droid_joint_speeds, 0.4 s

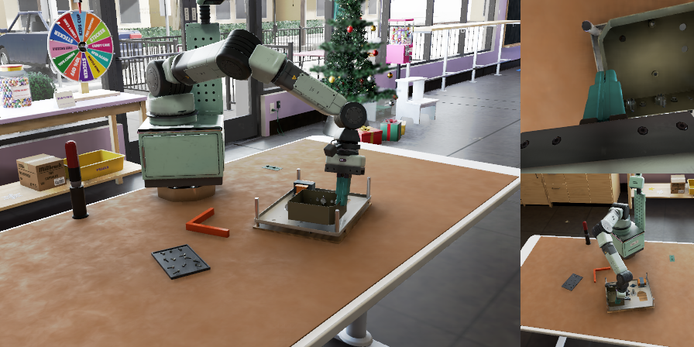R joints -33 72 45 72 -69 64 -56, 376 444 90, 23 -12 -97, -49 -87 -1, 0. Camera 1654 178 572, -95 4 -30, 5 100 -2

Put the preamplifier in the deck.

[-0.02, 0.04, -0.02, -0.04, -0.01, -0.02, -0.01, 1.00]
